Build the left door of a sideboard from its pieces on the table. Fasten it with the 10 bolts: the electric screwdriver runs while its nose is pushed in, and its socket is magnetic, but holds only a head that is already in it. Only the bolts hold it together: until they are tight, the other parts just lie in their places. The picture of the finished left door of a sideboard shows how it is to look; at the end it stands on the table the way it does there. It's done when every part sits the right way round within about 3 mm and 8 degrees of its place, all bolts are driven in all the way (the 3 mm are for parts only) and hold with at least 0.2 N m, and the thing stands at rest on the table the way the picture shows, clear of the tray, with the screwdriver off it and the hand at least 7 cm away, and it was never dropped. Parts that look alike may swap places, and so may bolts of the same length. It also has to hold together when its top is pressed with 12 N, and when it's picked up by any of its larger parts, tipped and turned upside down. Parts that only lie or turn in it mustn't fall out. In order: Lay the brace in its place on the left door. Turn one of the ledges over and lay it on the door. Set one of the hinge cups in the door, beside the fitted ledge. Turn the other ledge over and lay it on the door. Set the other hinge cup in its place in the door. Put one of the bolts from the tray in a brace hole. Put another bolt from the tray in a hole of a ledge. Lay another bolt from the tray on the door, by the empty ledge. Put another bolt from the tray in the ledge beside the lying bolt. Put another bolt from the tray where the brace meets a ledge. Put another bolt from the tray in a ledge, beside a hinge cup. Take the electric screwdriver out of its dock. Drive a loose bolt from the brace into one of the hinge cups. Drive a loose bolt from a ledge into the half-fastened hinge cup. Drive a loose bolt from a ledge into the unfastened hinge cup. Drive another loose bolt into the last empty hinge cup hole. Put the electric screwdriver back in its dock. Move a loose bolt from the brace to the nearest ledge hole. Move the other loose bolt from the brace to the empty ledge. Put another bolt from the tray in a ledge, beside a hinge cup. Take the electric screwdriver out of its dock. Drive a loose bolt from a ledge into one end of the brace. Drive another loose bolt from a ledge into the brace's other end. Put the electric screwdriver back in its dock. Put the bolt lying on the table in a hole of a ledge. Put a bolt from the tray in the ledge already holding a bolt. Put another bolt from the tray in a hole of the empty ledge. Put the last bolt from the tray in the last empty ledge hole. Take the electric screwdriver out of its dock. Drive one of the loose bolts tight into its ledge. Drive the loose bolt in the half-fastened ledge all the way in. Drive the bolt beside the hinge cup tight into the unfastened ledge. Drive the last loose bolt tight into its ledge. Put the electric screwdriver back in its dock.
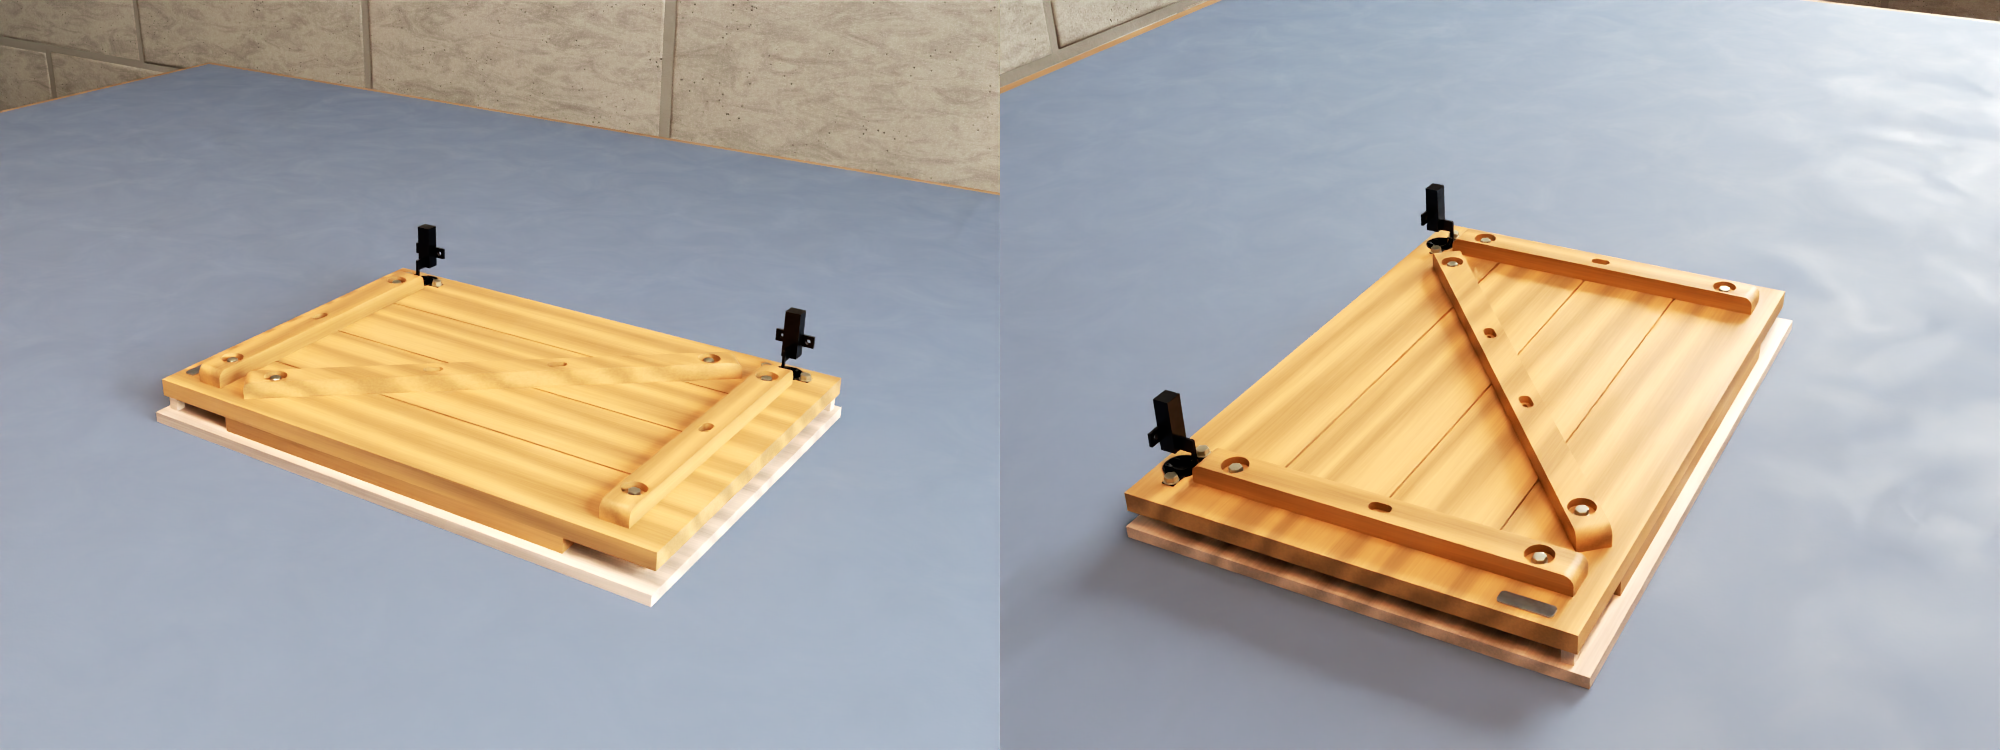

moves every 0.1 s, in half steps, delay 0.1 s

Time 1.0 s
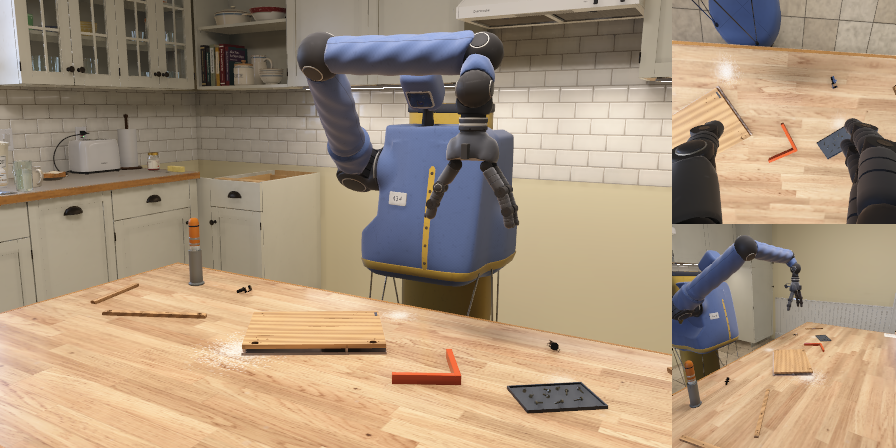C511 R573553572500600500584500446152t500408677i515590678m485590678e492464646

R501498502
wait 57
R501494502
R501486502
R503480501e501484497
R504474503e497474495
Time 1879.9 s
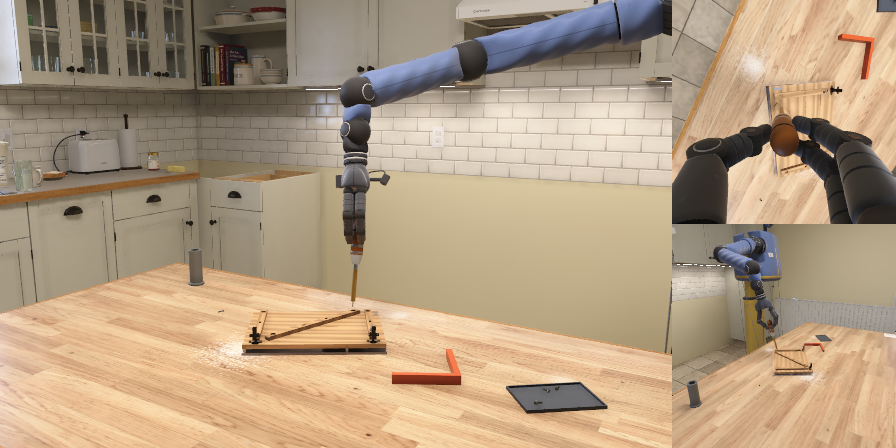C511 R513575616500596471488471405017t500475675i515519677m485512676e599462703

R504504500
R504502498
R502502499
R502502499
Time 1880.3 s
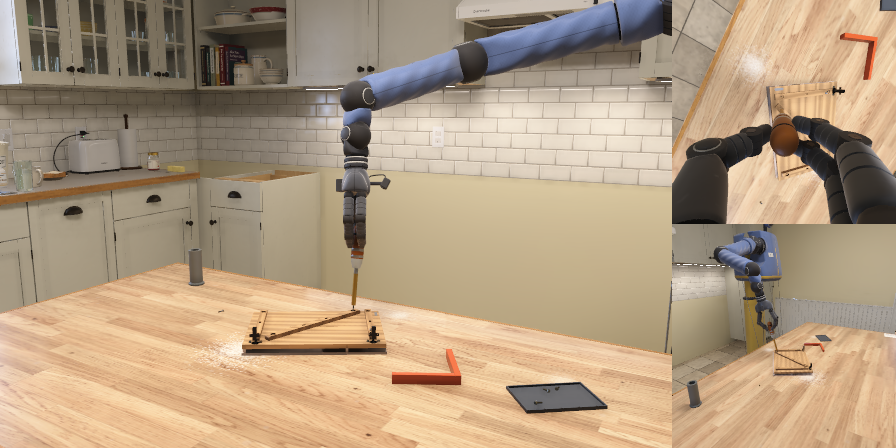C511 R513577616500596471488471405017t500475675i515519677m485512676e599463703

R504500498
R505494502
R505494502
hold
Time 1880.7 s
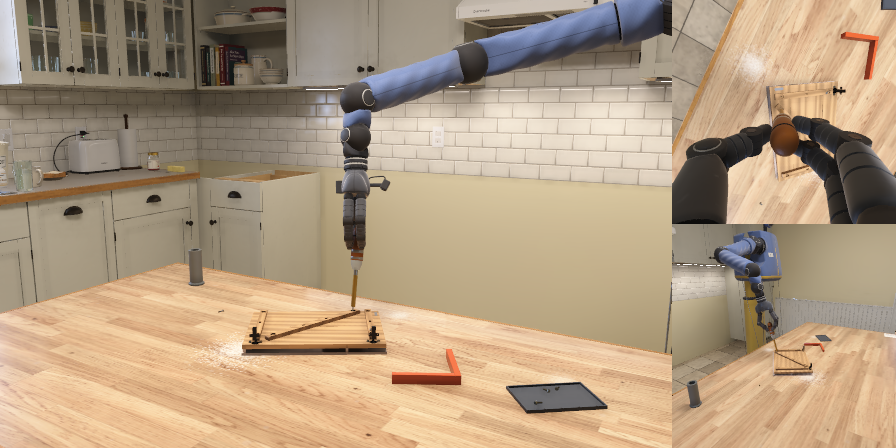C511 R513578616500596471488471405017t500475675i515519677m485512676e599463702

hold
hold
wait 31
R505494502
R506496504
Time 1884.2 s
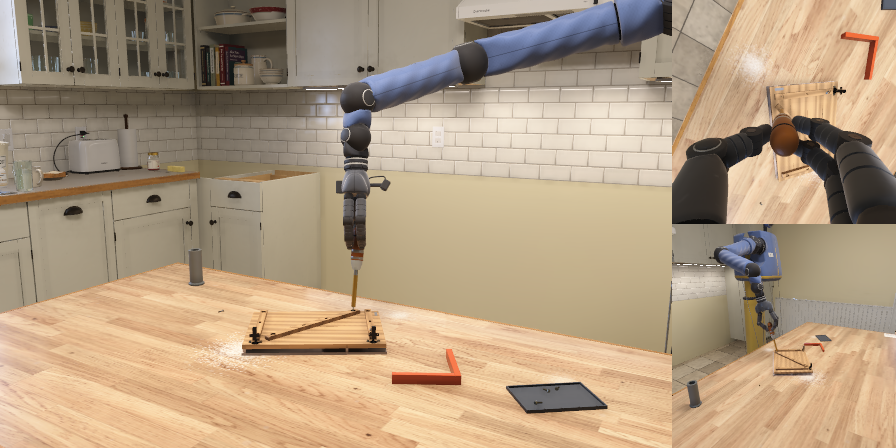C511 R513578616500596471488471405017t500475675i515519677m485512676e599463702

R505496504
hold
R505496504
hold
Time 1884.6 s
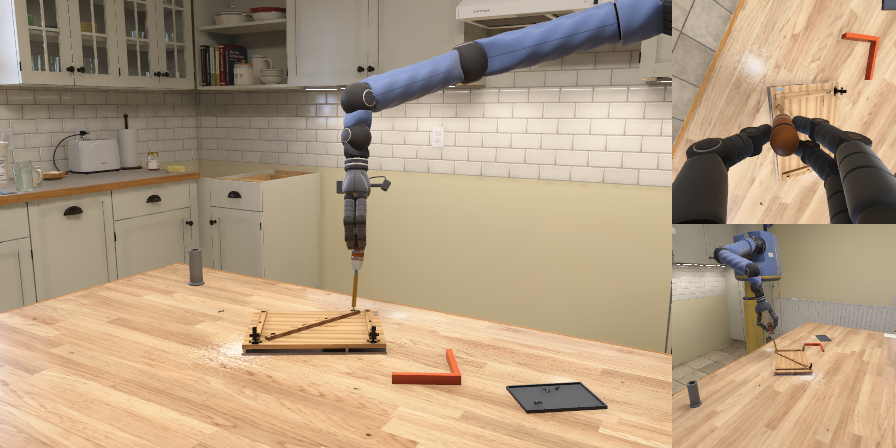C511 R513578617500596471488471405017t500475675i515519677m485512676e599463703

R505494504
hold
R504494500502500499500
R503494496504500498500
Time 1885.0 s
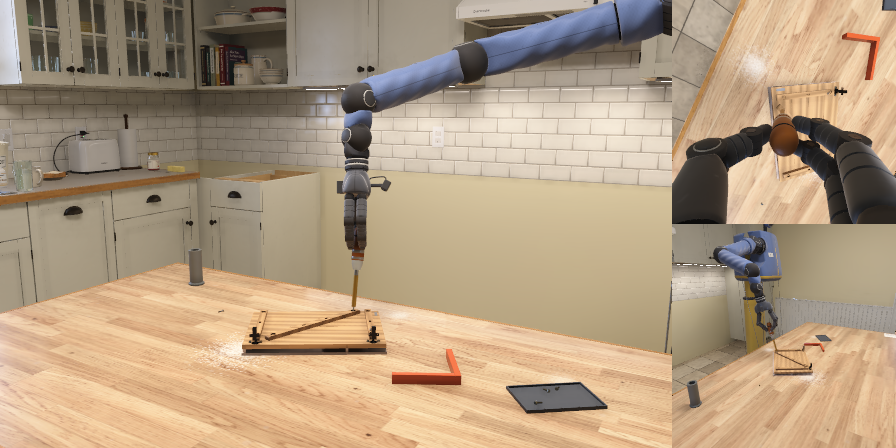C511 R514578617500596471488471405017t500475675i515519677m485512676e599463704

R501494493506500499500
R499494489508500498500
R501494488508500498500
R499492489508500498500
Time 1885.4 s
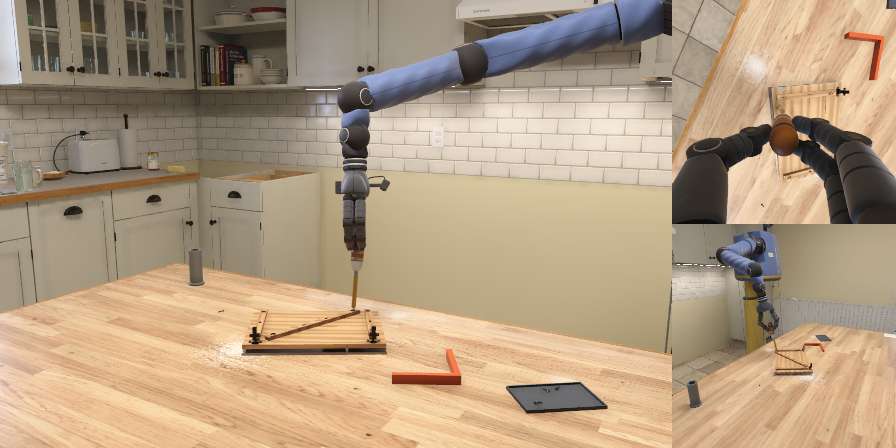C511 R513578616501597475488475404017t500475675i515519677m485512676e598464699

R500492491508500498500
R500492491506500499500
R502494490508500498500
R501494488508500498500
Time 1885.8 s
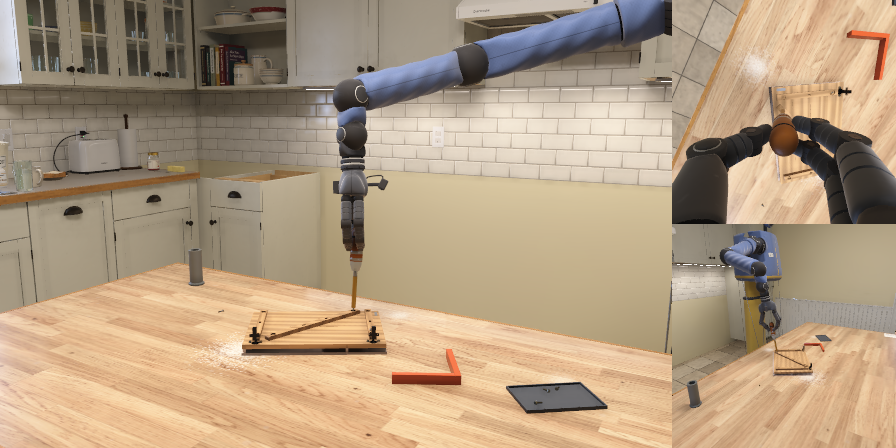C511 R512578614503598479488480403017t500475675i515519677m485512676e597466692

R500494487508500498500
R499494489506500499500
R502496490505500497500
R500494491508500498500
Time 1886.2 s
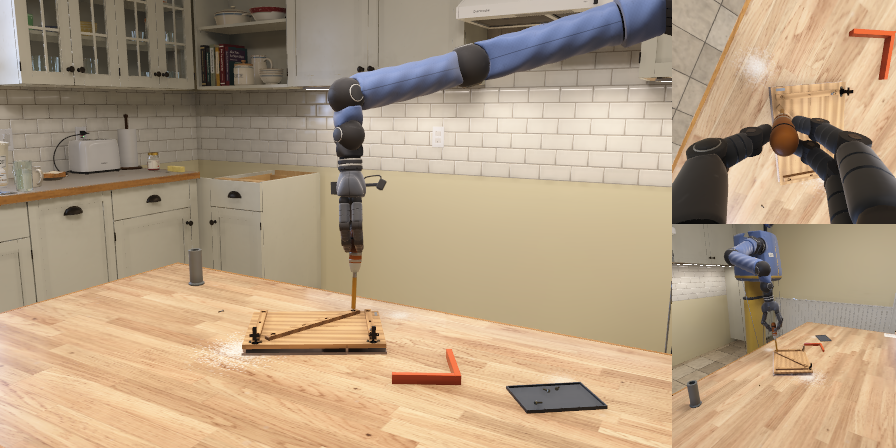C511 R511578611505599485488486402017t500475675i515519677m485512676e595467684

R501496488508500498500
R499494489506500499500
R501496488506500499500
R501496488508500498500
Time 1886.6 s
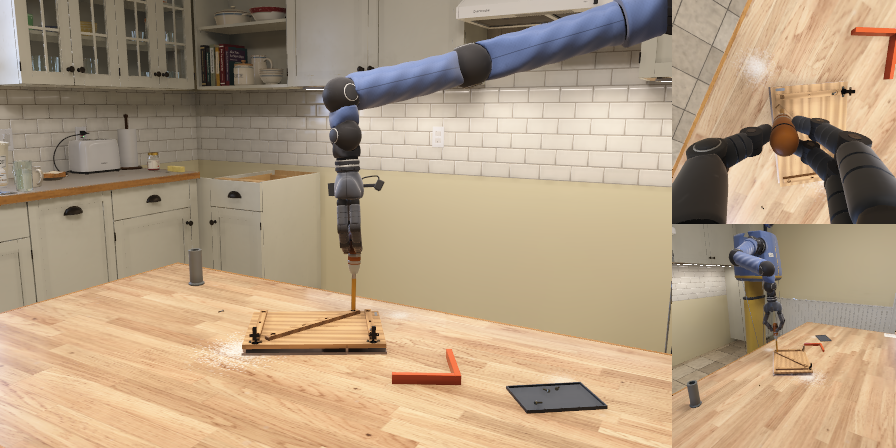C511 R511578609506599489487490401017t500475675i515519677m485512676e594467675

R501496488508500498500
R501496488508500498500
R503496492
R504498495
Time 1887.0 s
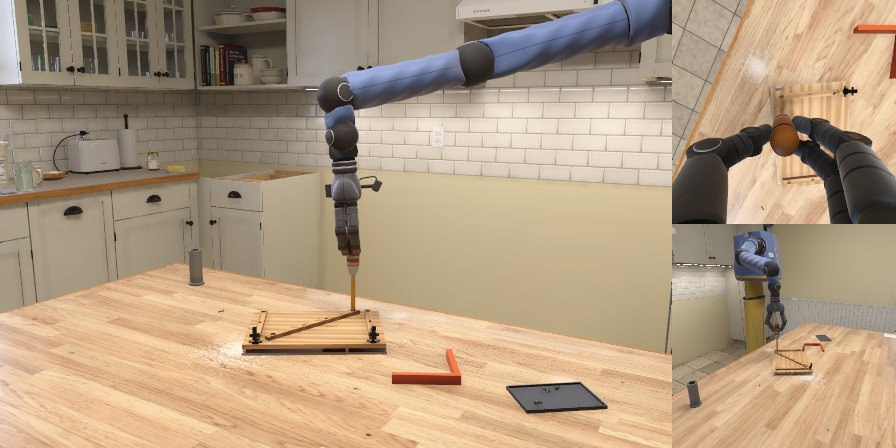C511 R510578606508600495487496401017t500476675i515519677m485512676e594467665

hold
R505498502
R505500502
hold
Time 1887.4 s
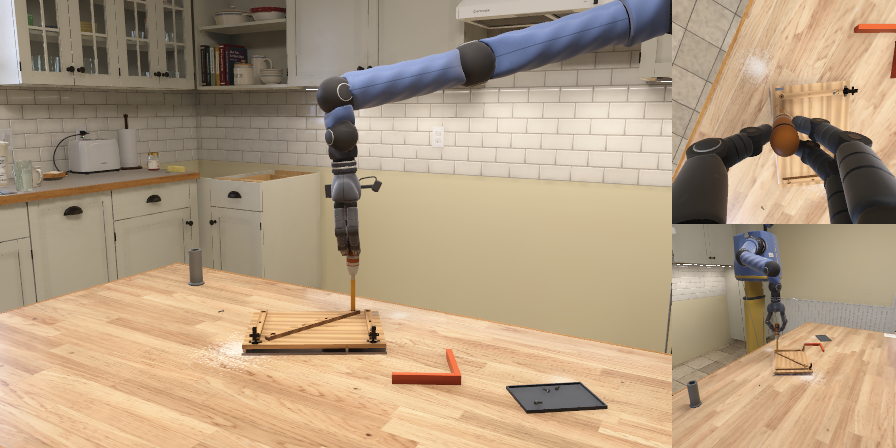C511 R509579606508600496487497401017t500476675i515519677m485512676e594467663

R505494502
hold
hold
hold
hold
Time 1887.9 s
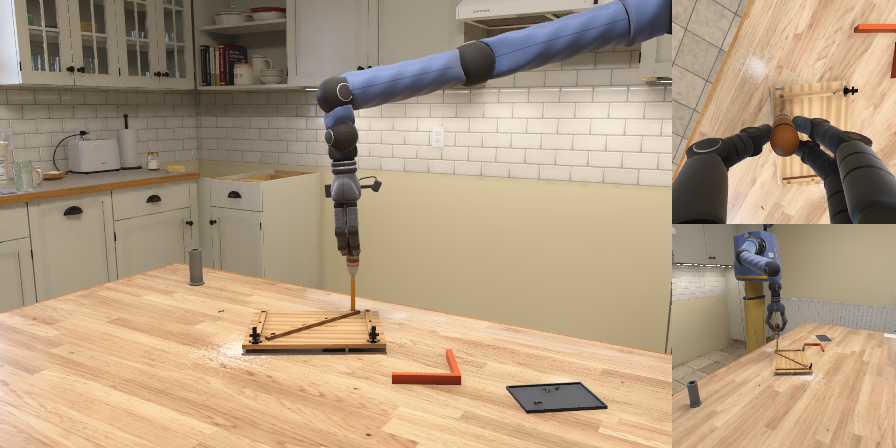C511 R509578606508600496487497401017t500476675i515519677m485512676e594467664

hold
hold
hold
R504494500
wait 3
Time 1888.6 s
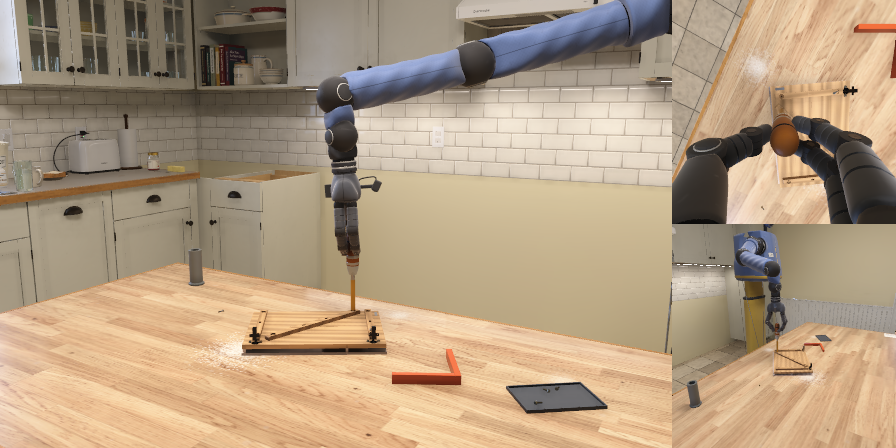C511 R509578606508600496487497401017t500476675i515519677m485512676e594467663

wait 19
R507496501
hold
R505498502
R504500500
R504502500
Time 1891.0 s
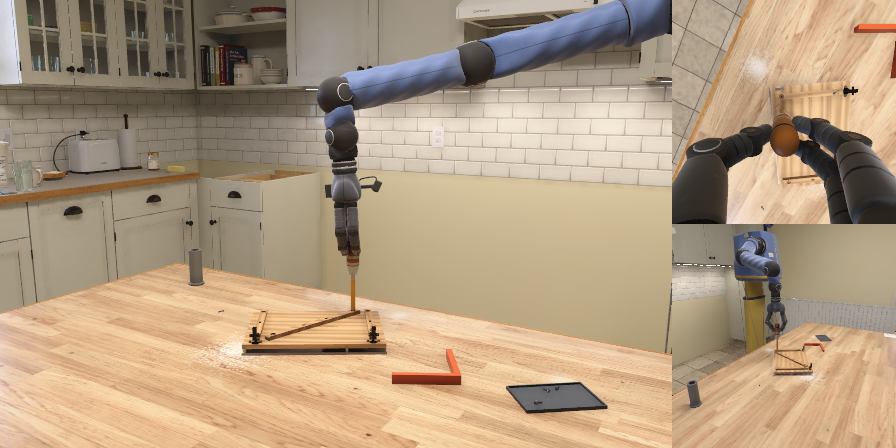C511 R510578606508600496487497401017t500476675i515519677m485512676e594467664

R505502502t500519493
R506502504
Rm500493497
hold
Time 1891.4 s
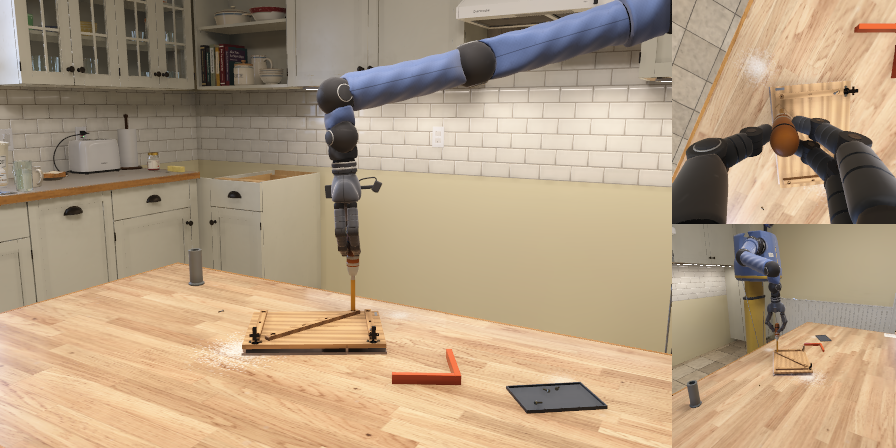C511 R510579606508600495487497401017t500476675i515519677m485512676e594467663

R506500499
R506502499
hold
hold
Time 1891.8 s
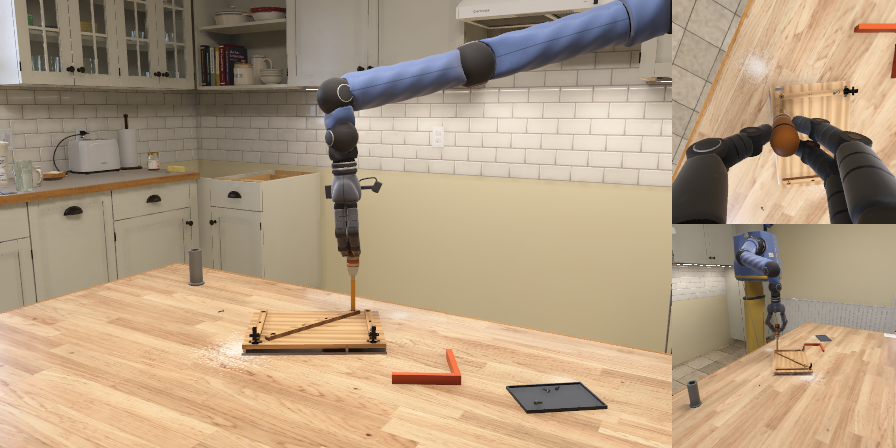C511 R510579606508600495487497401017t500476675i515519677m485512676e594467663

R505502502
hold
hold
hold
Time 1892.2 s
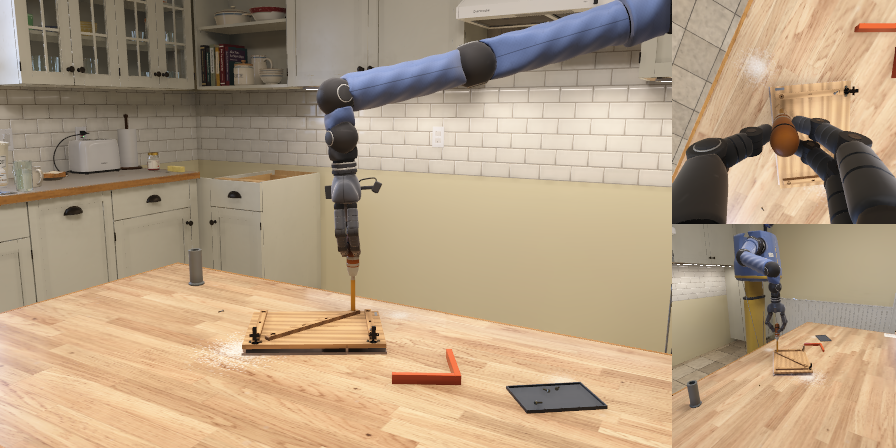C511 R510579606508600495487497401017t500476675i515519677m485512676e594467663

hold
R506502499
hold
hold
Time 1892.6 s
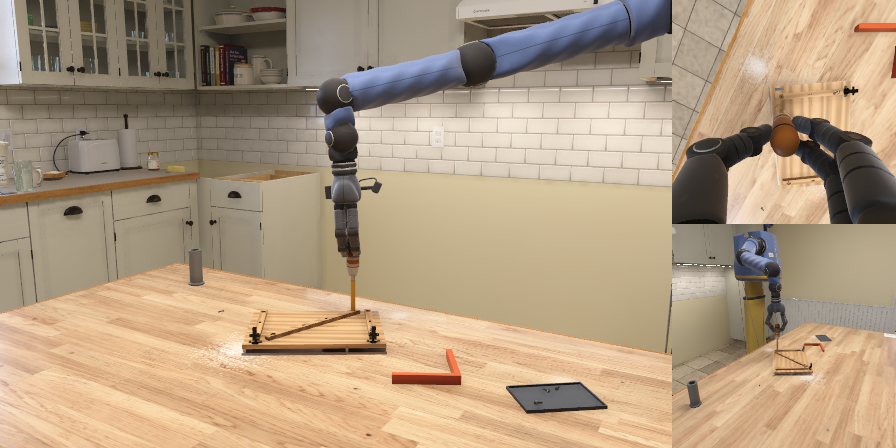C511 R510579605508600495487497401017t500476675i515519677m485512676e594467663

R505502502
hold
R505502502
hold
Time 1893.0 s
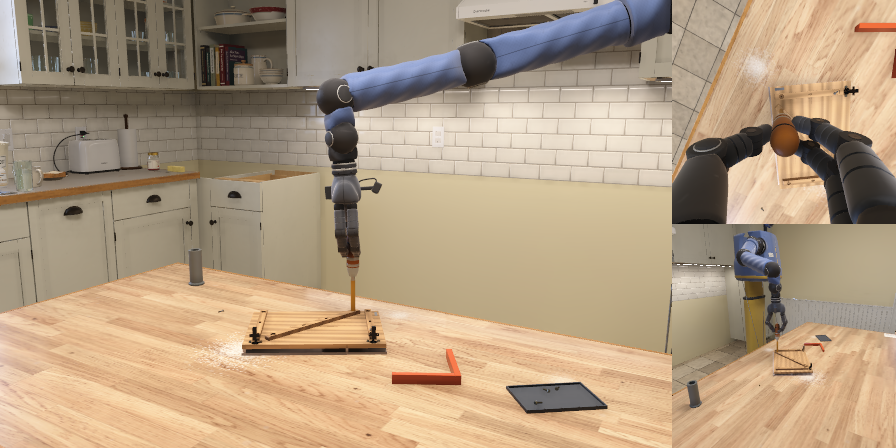C511 R509579605508600496487497401017t500476675i515519677m485512676e594467662

R504502500
hold
R505502502
hold
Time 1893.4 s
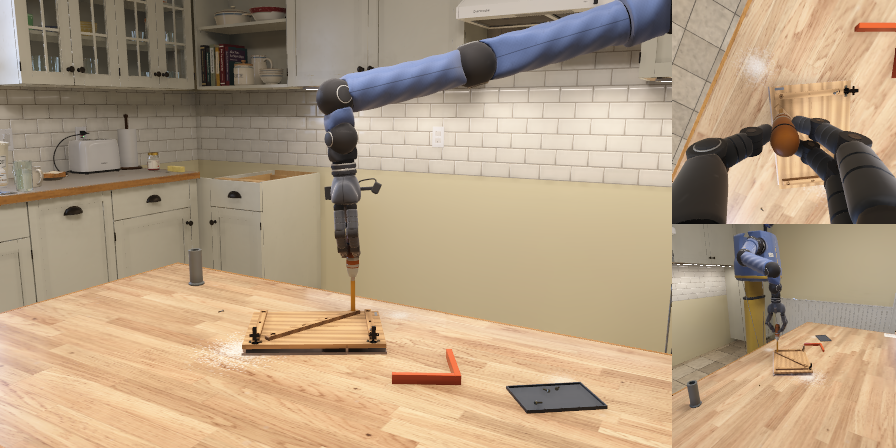C511 R509580605508600496487497401017t500476675i515519677m485512676e594467662

hold
hold
hold
hold
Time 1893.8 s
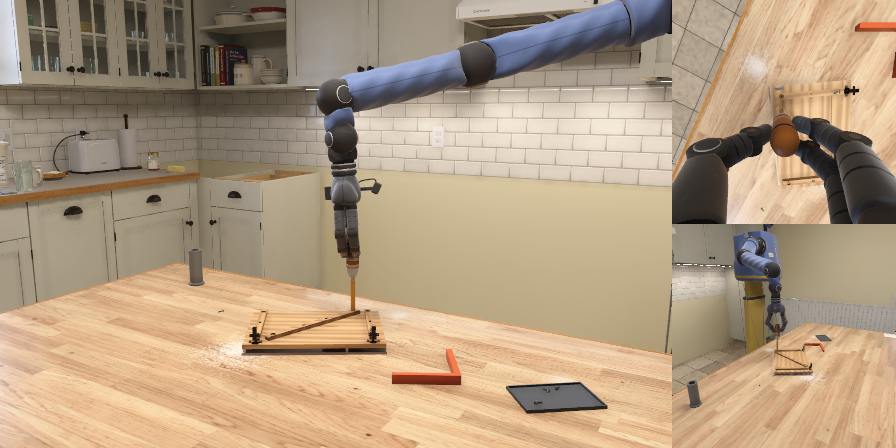C511 R509580606508600496487497401017t500476675i515519677m485512676e594467662

hold
R508502503
hold
hold
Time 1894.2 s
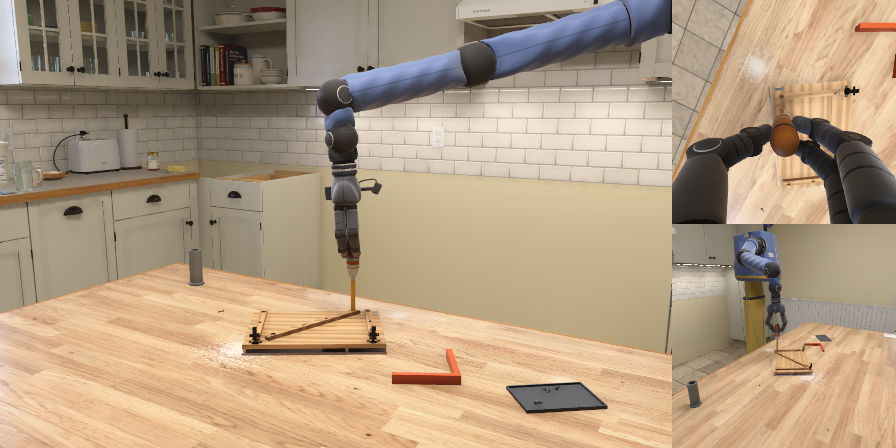C511 R510580606508600496487497401017t500476675i515519677m485512676e594468662

hold
hold
R504500500
hold
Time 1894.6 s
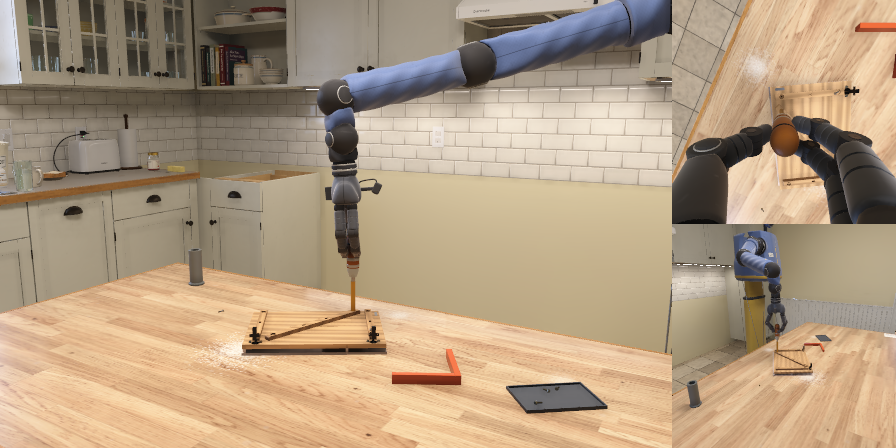C511 R510580606508600496487497401017t500476675i515519677m485512676e594468663

R504502500
hold
R505502502
R506502504
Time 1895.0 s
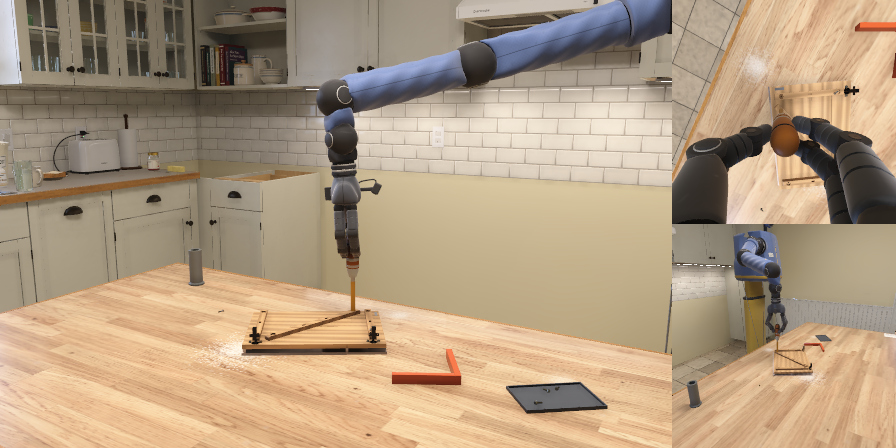C511 R509580605508600496487497401017t500476675i515519677m485512676e594468662

hold
hold
R505502502
hold
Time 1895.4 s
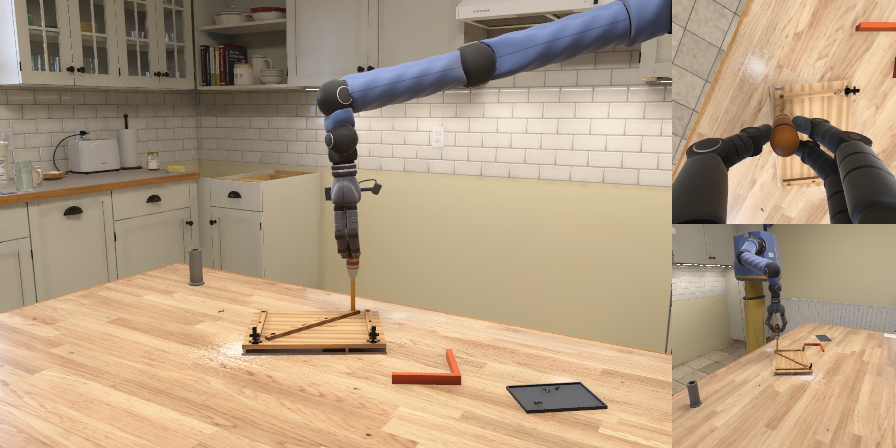C511 R509580606508600496487497401017t500476675i515519677m485512676e594468662

R507502501
hold
R505502502
hold
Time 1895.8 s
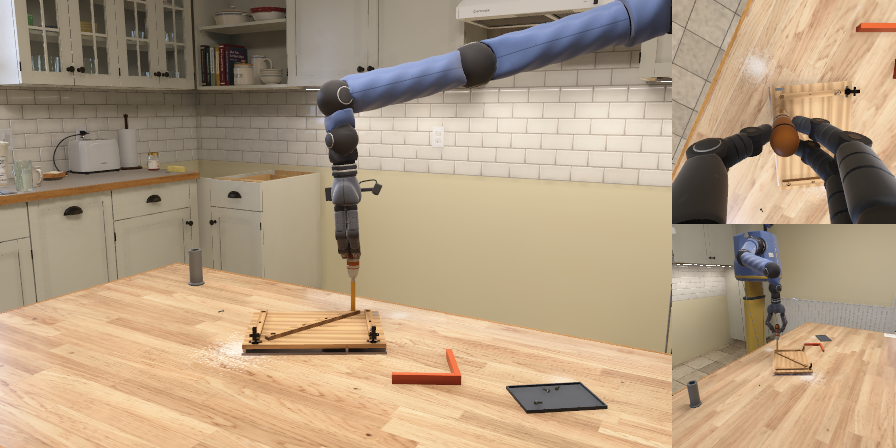C511 R510580606508600496488497401017t500476675i515519677m485512676e594468662

hold
hold
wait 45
R505502502500498500500
R505500502500490500500
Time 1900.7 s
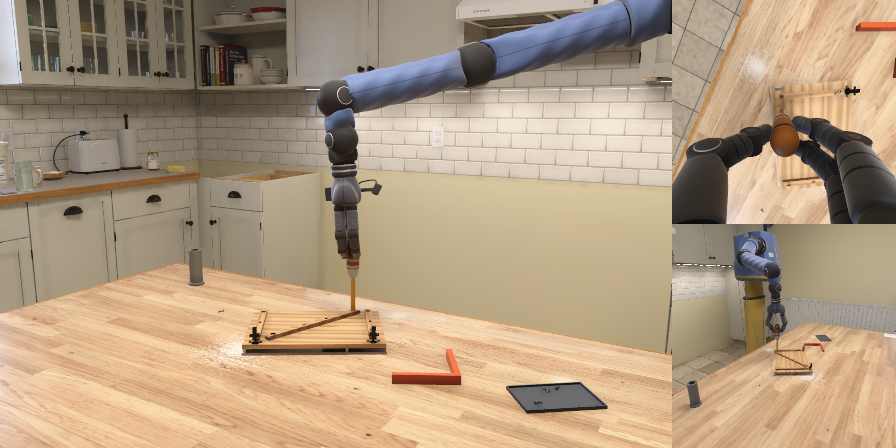C511 R510580606508600496487497401017t500476675i515519677m485512676e594468662

R505496502500484500500
R505496502500484500500
R505496502501488502500i500477490
R505494502
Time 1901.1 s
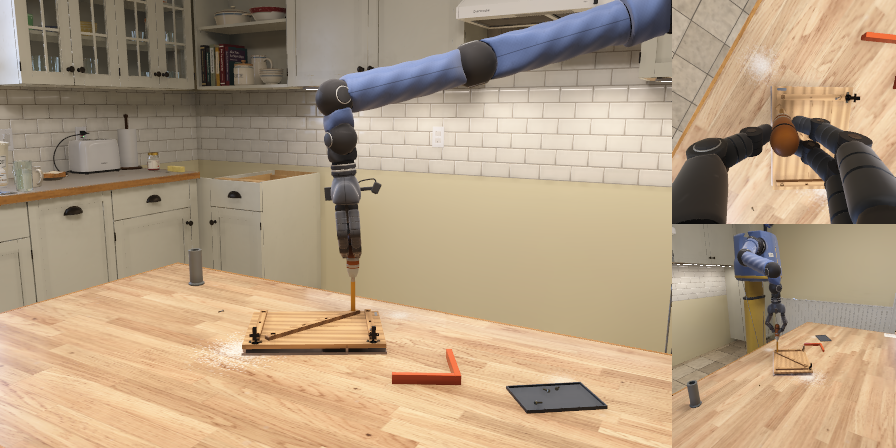C511 R509580605509600496498497400017t500476675i515519677m485512676e594467661

R505494502498500501500
R505492502498506501500
R505492504500512500500
R504492500500516500500
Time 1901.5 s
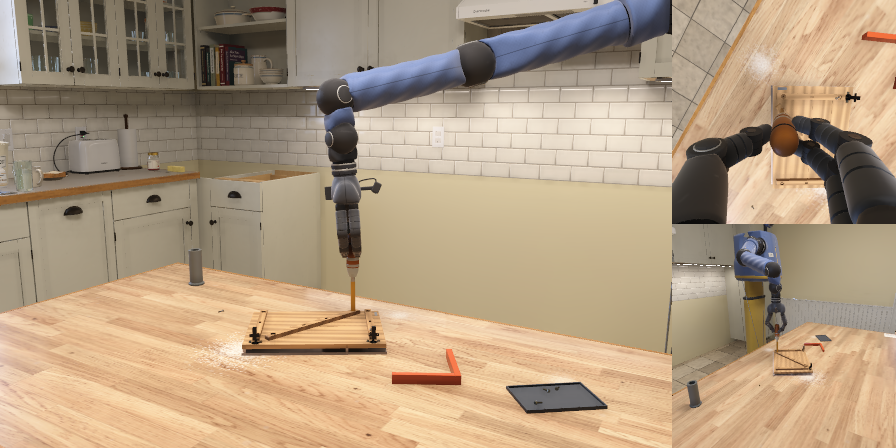C511 R509580606508600496496497400017t500475675i515519677m485512676e594467662

R505490497500514500500
R506490499500504500500
R506490499498494501500m500493497
R507490501498488501500
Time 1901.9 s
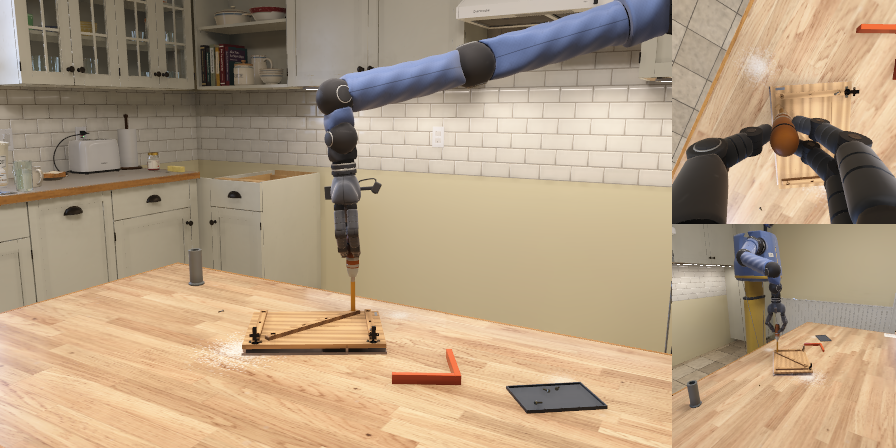C511 R509579605508600496490497401017t500475675i515519677m485512676e594467662

R508490503500490500500
R505494502500498500500
R504496503500506500500
R504496503500506500500
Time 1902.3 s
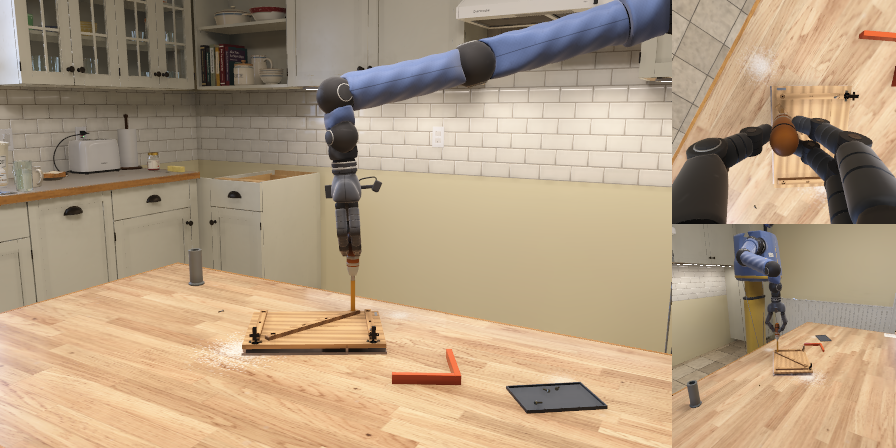C511 R510579606508600496494497400017t500475675i515519677m485512676e594467663

R504496500500504500500
hold
hold
hold
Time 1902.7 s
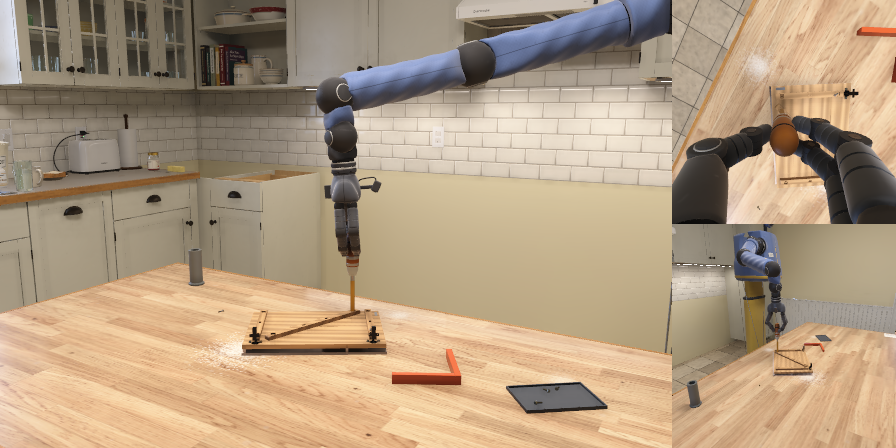C511 R509579605508600496491497400017t500475675i515519677m485512676e594467662

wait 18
Rm500494497
hold
hold
hold
hold
hold
hold
Rm500494498
hold
Rt500520492
hold
hold
hold
hold
hold
hold
hold
hold
R505494502
R505484502
R505472502
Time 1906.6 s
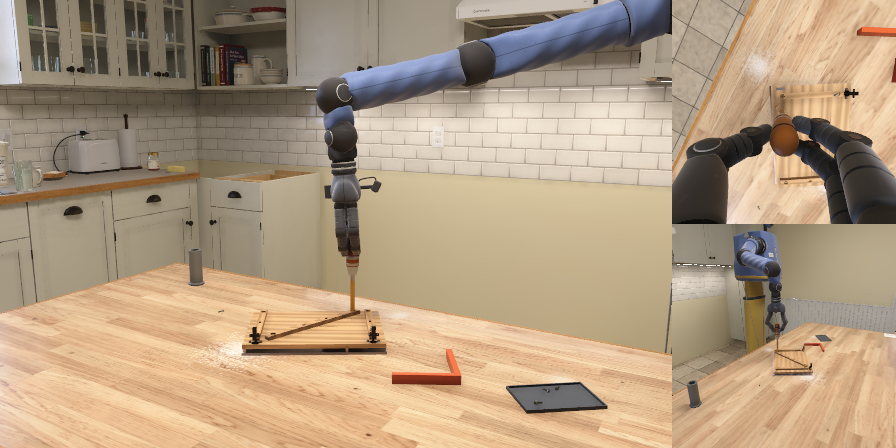C511 R509579606508600496491497400017t500475675i515519677m485512676e594467662

R501464502
R496466502
R498478501
hold
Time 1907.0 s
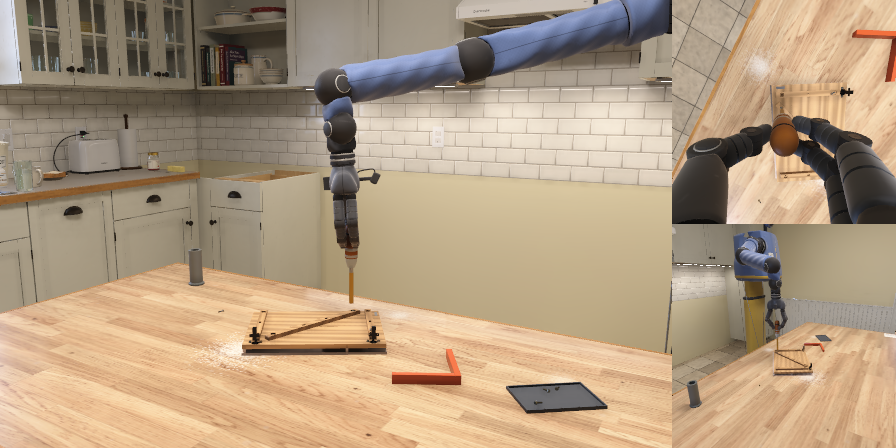C511 R508573606508600496491497400017t500475675i515519677m485512676e593464663

R504494500
hold
hold
hold
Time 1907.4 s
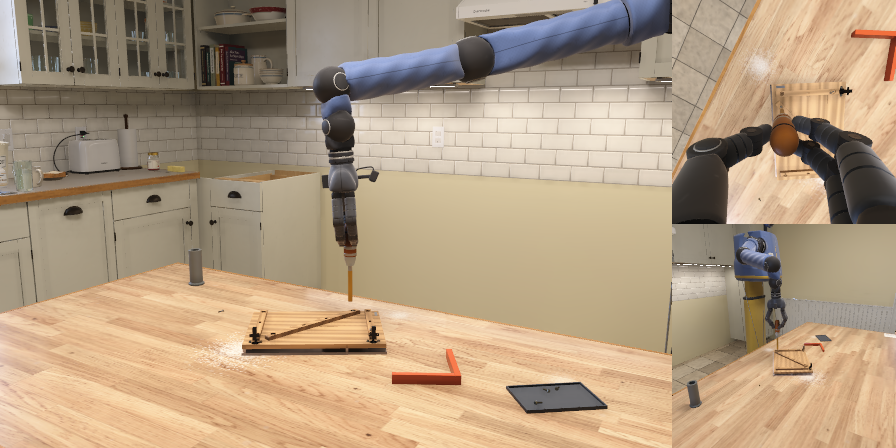C511 R508573606508600496491497400017t500475675i515519677m485512676e593464662

hold
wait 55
R511484499
R516468496e497484499
R522450491e493466508
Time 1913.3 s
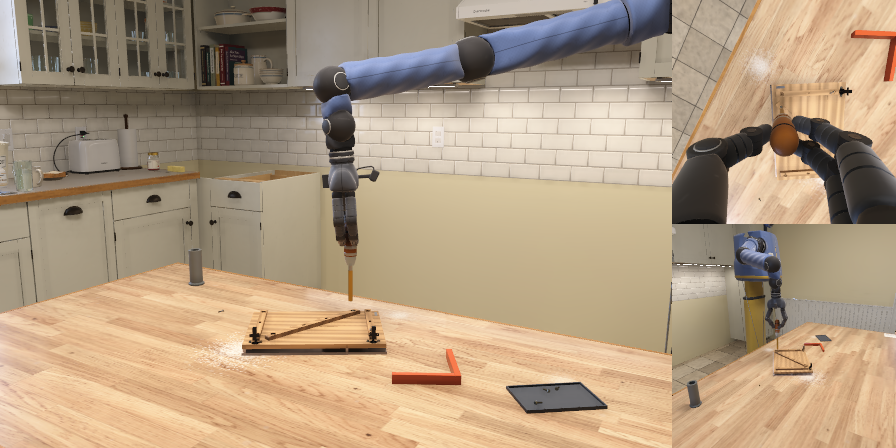C511 R508572605508600496491497400017t500475675i515519677m485512676e593464663

R528434485e491454509
R528436485e493456504
R521450489e494466496
R513468495
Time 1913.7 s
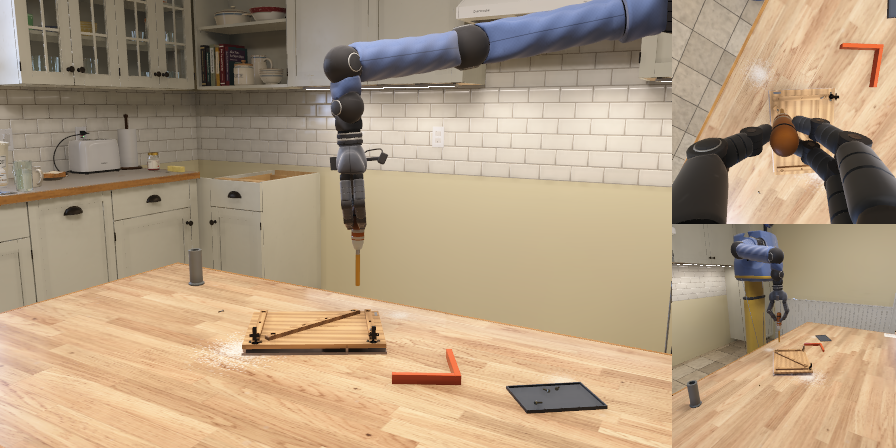C511 R513561602508600496491497400017t500476675i515519677m485512676e591454671

R508484498
hold
hold
hold
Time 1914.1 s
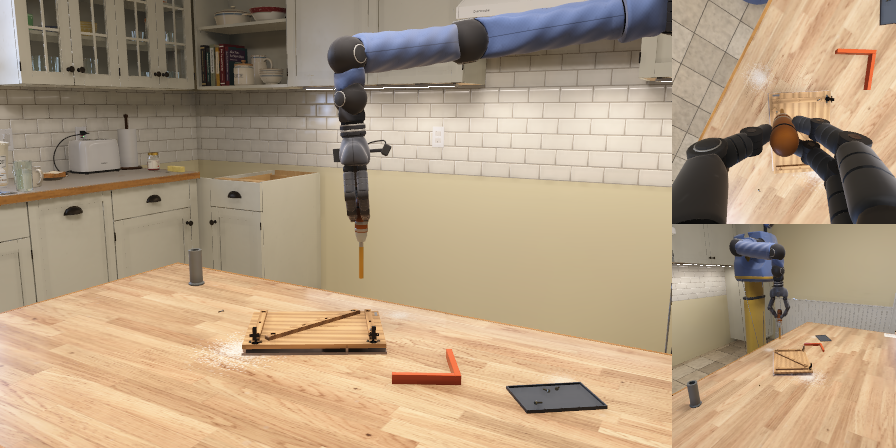C511 R514557602508600496491497400017t500476675i515519677m485512676e591451672

hold
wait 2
R504496500
R506496499
R508494498 B501499499
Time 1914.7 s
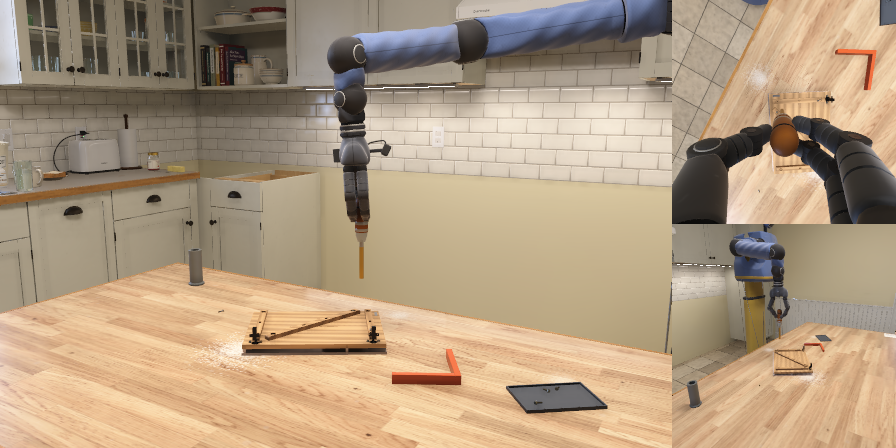C511 R514557602508600496491497400017t500476675i515519677m485512676e591452672

R508494498 B501498499
R507494496 B501498499
R509494495 B501498499
R511494494 B501497499
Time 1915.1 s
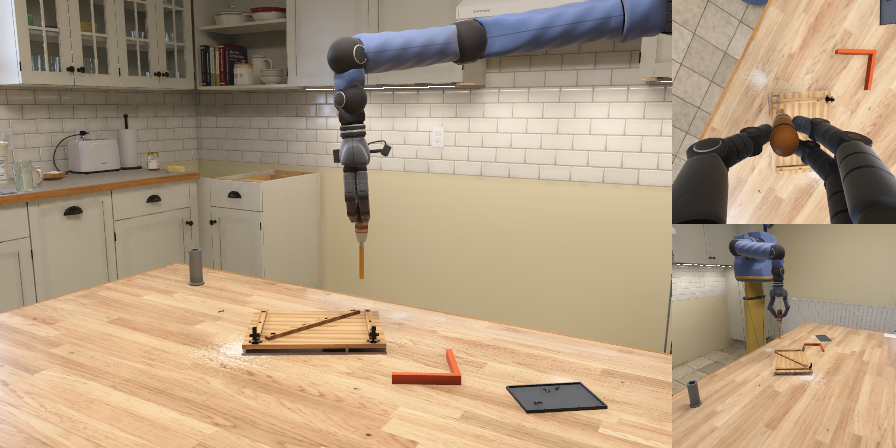C511 R514557602508600496491497400017t500476675i515519677m485512676e590452673

R514494493 B501496499
R514494493 B502496498
R512494494 B502496498
R514494493500498500500 B502496498
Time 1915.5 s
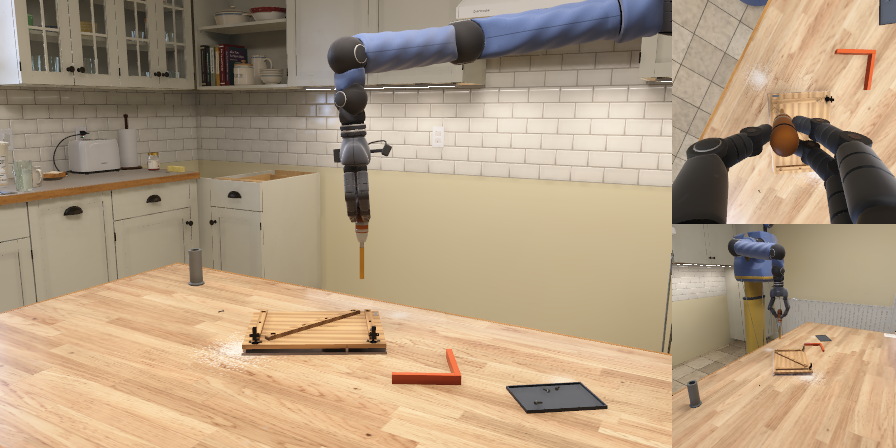C511 R515557601508600496491497400017t500476675i515519677m485512676e589452675

R517494489 B502495498
R519494488 B502494498
R517494489 B502494498
R518496491 B503494497
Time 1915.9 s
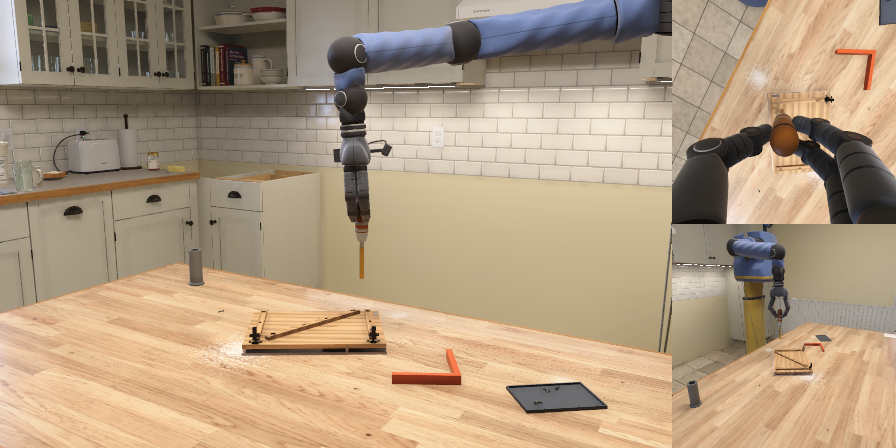C511 R515557601508600496491497400017t500476675i515519677m485512676e587452677

R520494487500498500500 B503494497
R522494486 B503493497
R524494485 B503493497
R522496486 B504493496
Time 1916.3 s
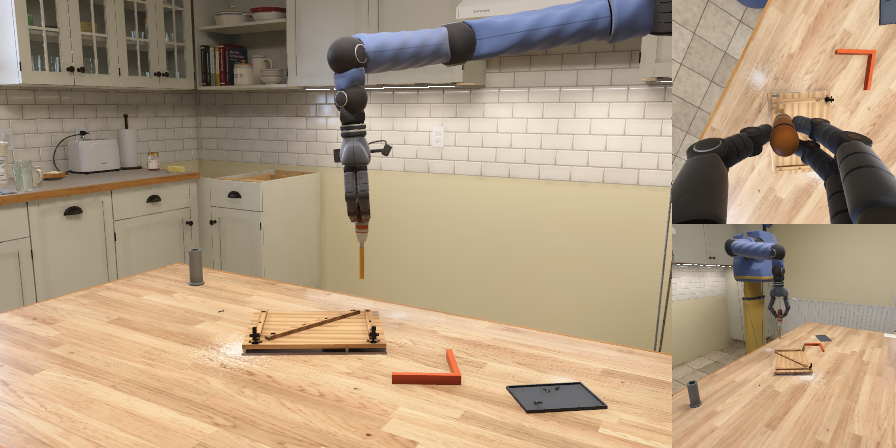C511 R515557601508600496491497400017t500476675i515519677m485512676e584452679

R523496483499498498500 B504492496
R524494482 B504491496
R524494482500498500500 B504491496
R525494484 B504491496
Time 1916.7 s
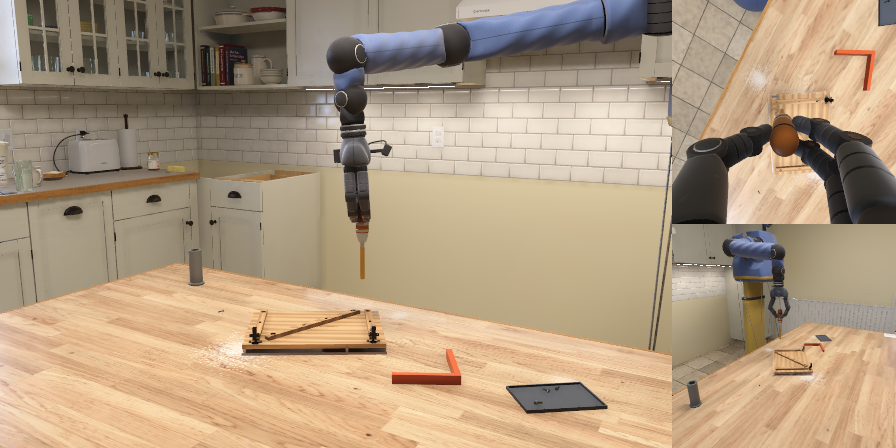C511 R515557601509600496491497400017t500476675i515519677m485512676e581453682

R528494480500498500500 B504491496
R528494480 B504490496
R529494479500498500500e498500488 B504490496
R527494480 B505489495
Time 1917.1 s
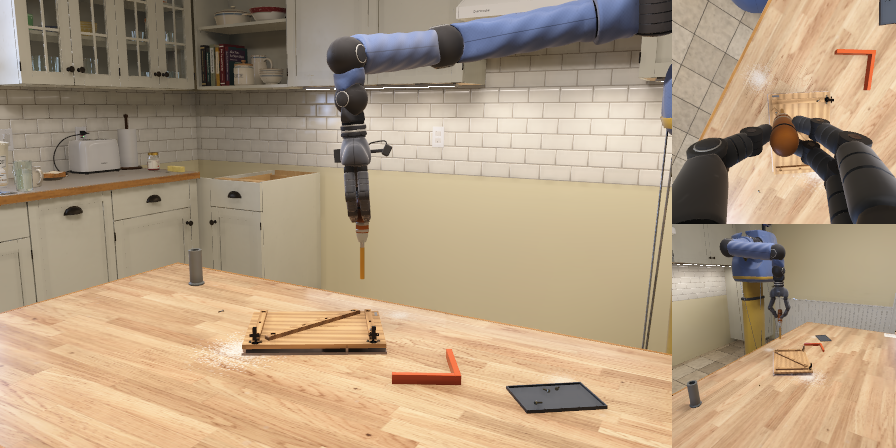C511 R515557601508600496490497400017t500476675i515519677m485512676e577454686

R529494479499498498500 B505489495
R530494476497496499500 B505489495
R532496476 B505489495
R533494478500498500500 B505488495
